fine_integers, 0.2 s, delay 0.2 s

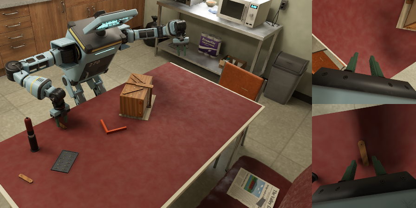R 338 -491 36, 0 0 -100, -10 99 0, 46. L 540 428 303, 25 0 -97, -85 -48 -22, 34. Base. Camera 1563 -1131 1174, -50 64 -59, 75 66 8
33806,-49065,3588,-1637,31365,30,4616,54016,42757,30274,-25762,15303,-3211,3418,0,0,0

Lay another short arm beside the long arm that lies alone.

33722,-48981,3455,-1516,31353,26,3416,53995,42762,30271,-25764,15317,-3224,3419,-2,0,0
